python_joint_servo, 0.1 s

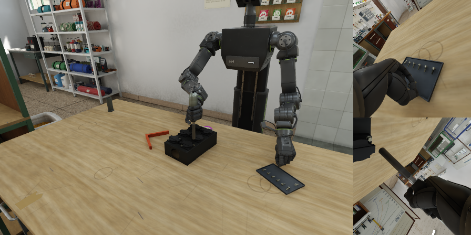R joints 48 12 -56 73 -14 -28 -35, 717 -7 219, 96 -25 -9, 24 96 -16, 0, tips 31 54 86, 16 29 61, 4 26 63, -7 23 60, -18 23 59. L joints 12 14 3 90 1 -68 27, 552 334 28, 3 -7 -100, -88 -47 0, 0, tips 15 -34 90, 16 -46 91, 6 -37 57, -8 -35 50, -18 -34 45. Torso joints 753. Base. Camera 1338 426 577, -72 -55 -42, -59 81 -5
right.servo_j([0.833, 0.213, -0.985, 1.282, -0.250, -0.488, -0.608])
right.gripper.move(0.000)
right.move_thumb(0.031, 0.054, 0.086)
right.move_index(0.016, 0.029, 0.061)
right.move_middle(0.004, 0.026, 0.063)
right.move_ring(-0.007, 0.023, 0.060)
right.move_little(-0.018, 0.023, 0.059)
left.servo_j([0.217, 0.244, 0.058, 1.562, 0.012, -1.178, 0.477])
left.gripper.move(0.000)
left.move_thumb(0.015, -0.034, 0.090)
left.move_index(0.016, -0.046, 0.091)
left.move_middle(0.006, -0.037, 0.057)
left.move_ring(-0.008, -0.035, 0.050)
left.move_little(-0.018, -0.034, 0.045)
torso.move(0.753)
base.move(0.000, 0.000, 0.000)

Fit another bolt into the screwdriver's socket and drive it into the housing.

right.servo_j([0.836, 0.215, -0.988, 1.284, -0.240, -0.493, -0.610])
right.move_thumb(0.029, 0.060, 0.083)
right.move_index(0.014, 0.036, 0.042)
right.move_middle(0.005, 0.038, 0.048)
right.move_ring(-0.007, 0.037, 0.042)
right.move_little(-0.018, 0.033, 0.038)
left.move_thumb(0.015, -0.035, 0.090)
left.move_index(0.016, -0.043, 0.089)
left.move_middle(0.006, -0.037, 0.056)
left.move_little(-0.017, -0.034, 0.045)
